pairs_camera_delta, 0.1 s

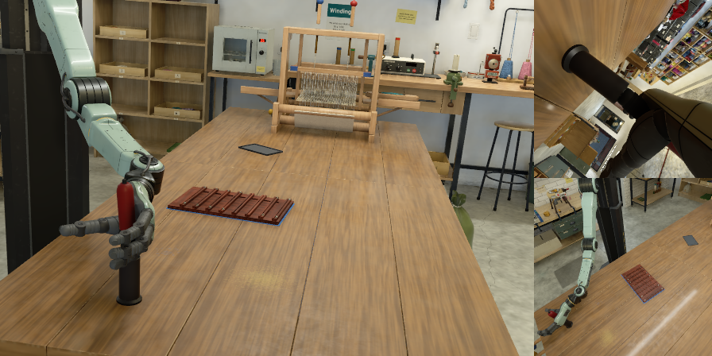R -301 114 1075, -61 26 -75, 78 32 -53, 115, tips 20 -11 148, 27 124 149, 5 123 150, -16 119 147. Base. Camera 566, 7 -96 -28

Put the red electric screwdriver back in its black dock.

position x=-1 y=+0 z=+1 thumb thumb_x=+0 thumb_y=-1 thumb_z=+0 index index_x=+0 index_y=+2 index_z=+0 middle middle_x=+0 middle_y=+2 middle_z=+0 ring ring_x=+0 ring_y=+7 ring_z=-1 | base forward=+0 left=+0 turn_left=+0.0
